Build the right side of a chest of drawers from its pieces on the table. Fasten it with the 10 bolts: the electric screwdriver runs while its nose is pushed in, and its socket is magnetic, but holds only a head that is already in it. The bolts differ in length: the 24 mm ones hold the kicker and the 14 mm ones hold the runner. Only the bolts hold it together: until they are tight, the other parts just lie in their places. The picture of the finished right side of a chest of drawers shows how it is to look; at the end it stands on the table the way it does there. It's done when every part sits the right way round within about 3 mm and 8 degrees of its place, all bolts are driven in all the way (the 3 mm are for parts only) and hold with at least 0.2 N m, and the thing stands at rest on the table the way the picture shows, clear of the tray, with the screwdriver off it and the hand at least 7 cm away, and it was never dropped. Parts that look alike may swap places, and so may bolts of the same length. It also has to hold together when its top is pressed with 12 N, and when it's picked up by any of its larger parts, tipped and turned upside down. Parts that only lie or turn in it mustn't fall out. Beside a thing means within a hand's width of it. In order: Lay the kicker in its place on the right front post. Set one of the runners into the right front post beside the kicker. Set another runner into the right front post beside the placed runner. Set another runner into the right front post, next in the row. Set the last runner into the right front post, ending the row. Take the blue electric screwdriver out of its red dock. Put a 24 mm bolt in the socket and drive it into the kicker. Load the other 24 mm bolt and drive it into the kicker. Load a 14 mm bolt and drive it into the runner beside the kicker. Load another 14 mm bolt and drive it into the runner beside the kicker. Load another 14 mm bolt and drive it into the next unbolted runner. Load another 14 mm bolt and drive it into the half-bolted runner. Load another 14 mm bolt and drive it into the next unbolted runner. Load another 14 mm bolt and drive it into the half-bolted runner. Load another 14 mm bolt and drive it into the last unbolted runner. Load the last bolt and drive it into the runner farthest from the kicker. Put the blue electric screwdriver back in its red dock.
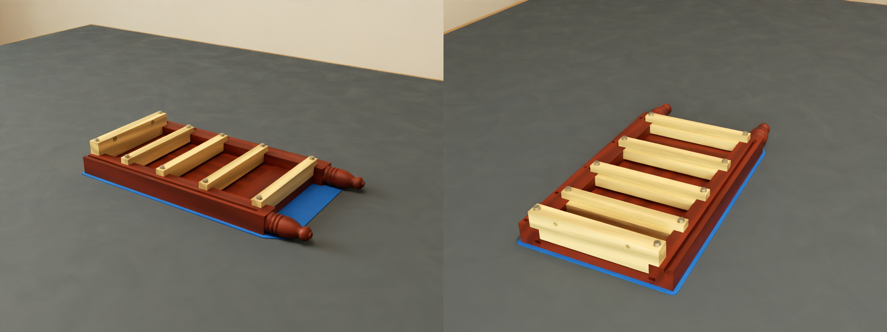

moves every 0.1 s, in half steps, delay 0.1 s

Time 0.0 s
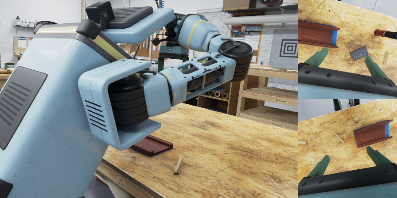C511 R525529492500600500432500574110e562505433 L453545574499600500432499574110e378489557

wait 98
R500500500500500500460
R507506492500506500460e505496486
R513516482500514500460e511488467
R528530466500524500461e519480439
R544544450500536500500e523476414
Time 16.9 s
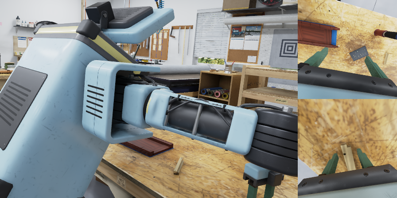C511 R588609413500600500590500543056e556534345 L453545574499600500432499574110e378489557

R498510499
R500510500
R502510501
R500510500
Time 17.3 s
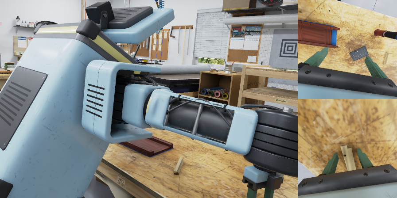C511 R588611413500600500590500543056e557534346 L453545574499600500432499574110e378489557

R500508500
R500506500
hold
hold
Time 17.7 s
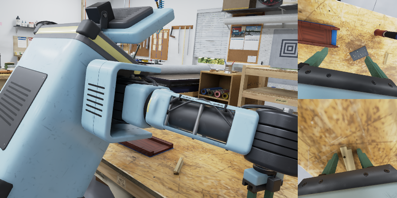C511 R588612413500600500590500543056e557535346 L453545574499600500432499574110e378489557

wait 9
R500500500500500500460
R500500500500500500460
R500500500500500500460
hold
hold
R500500500500500500460
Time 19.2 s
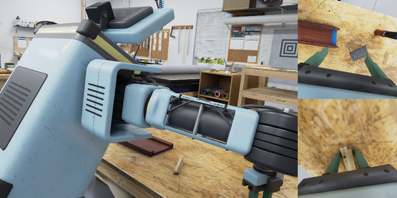C511 R588612413500600500590500543030e557535346 L453545574499600500432499574110e378489557

R500500500500500500470
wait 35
L499500502498498499500
L495502503498496496500
L493504505498492493500e484506497
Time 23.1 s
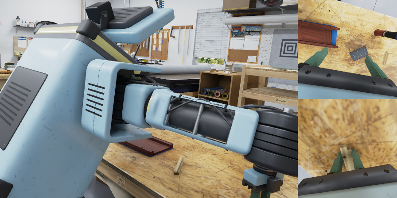C511 R588612413500600500590500543028e557535346 L453545574500600500432500573110e377490557

L490504505497490492500
L489504506495488490500e476510494
L488508508494484489500
L488508508493482486500e467520495
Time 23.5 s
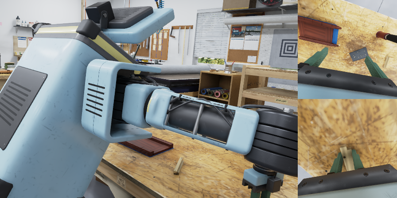C511 R588612413500600500590500543028e557535346 L451546575507600497426507567110e372493556

L488512508492480482500e461524493
L490514505490480481500
L492516503487480481500e463538494
L497518503484478478500e464538492
